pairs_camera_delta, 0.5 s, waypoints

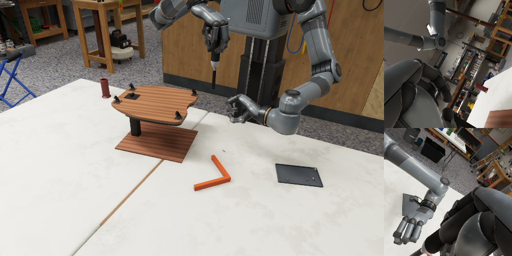R 76 -259 871, 4 88 48, 75 29 -59, 17, tips 10 30 122, 25 65 124, 6 61 124, -14 43 57. L 126 -53 974, -77 33 54, 26 94 -21, 0, tips 17 -34 107, 25 -58 109, 6 -44 75, -13 -40 66. Base. Camera 1406, 2 -84 -54

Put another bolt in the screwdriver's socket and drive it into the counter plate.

R: position x=-25 y=-11 z=+11 rotation rx=-0.5 ry=+17.0 rz=+10.7 grip=-15 thumb thumb_x=+8 thumb_y=+32 thumb_z=-14 index index_x=-1 index_y=-19 index_z=-7 middle middle_x=+0 middle_y=-15 middle_z=-7 ring ring_x=+0 ring_y=-1 ring_z=+0 | L: position x=+1 y=+23 z=+7 rotation rx=+5.9 ry=+10.5 rz=-17.5 grip=+1 thumb thumb_x=+0 thumb_y=+0 thumb_z=+0 index index_x=+0 index_y=+0 index_z=+0 middle middle_x=+0 middle_y=+0 middle_z=+0 ring ring_x=+0 ring_y=+0 ring_z=+0 | base forward=+0 left=+0 turn_left=+0.0
